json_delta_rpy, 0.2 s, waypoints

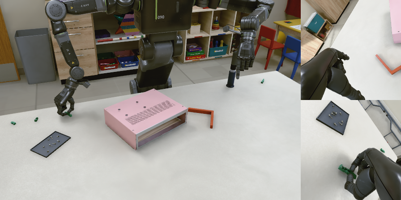R 177 -586 9, -1 0 -100, 52 -85 0, 0, tips 18 35 106, 19 55 108, 6 44 64, -10 42 58, -21 41 52. L 441 210 253, -1 0 -100, -82 58 1, 72, tips 15 12 123, 15 -105 124, 7 -44 74, -10 -40 66, -21 -39 60. Base. Camera 1395 -541 792, -81 27 -52, 32 95 0

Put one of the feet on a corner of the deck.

{"right": {"position": {"x": -0.2, "y": 0.6, "z": 14.6}, "rotation": {"roll": -0.1, "pitch": -0.4, "yaw": 0.5}, "grip": 0.01, "thumb": {"thumb_x": 0.5, "thumb_y": 3.5, "thumb_z": -1.3}, "index": {"index_x": 1.0, "index_y": -3.6, "index_z": -1.7}, "middle": {"middle_x": 0.0, "middle_y": 0.0, "middle_z": -0.1}, "ring": {"ring_x": -0.2, "ring_y": 0.2, "ring_z": -0.3}, "little": {"little_x": 0.8, "little_y": -0.9, "little_z": 0.6}}, "left": {"position": {"x": 0.2, "y": 0.4, "z": -0.1}, "rotation": {"roll": -0.1, "pitch": 0.1, "yaw": 0.0}, "thumb": {"thumb_x": 0.4, "thumb_y": 0.2, "thumb_z": 0.0}, "index": {"index_x": 0.4, "index_y": 0.0, "index_z": 0.5}, "middle": {"middle_x": 0.0, "middle_y": 0.0, "middle_z": -0.1}, "ring": {"ring_x": -0.1, "ring_y": -0.1, "ring_z": -0.1}, "little": {"little_x": -0.2, "little_y": -0.3, "little_z": 0.8}}, "base": {"forward": 0.1, "left": 0.8, "turn_left": 0.0}}
